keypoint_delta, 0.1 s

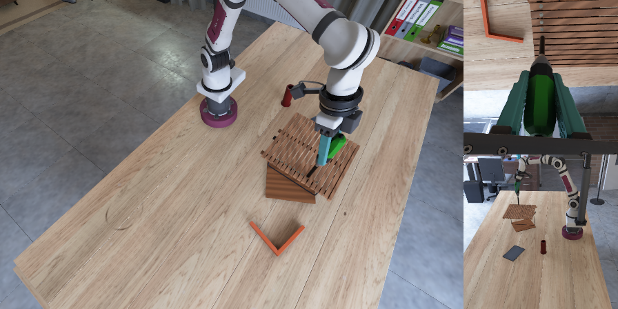R 228 417 239, 20 96 -21, 71 0 71, 31. Camera 725, 0 87 50, 100 0 0

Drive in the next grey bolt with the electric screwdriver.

R500499500522501522478501479
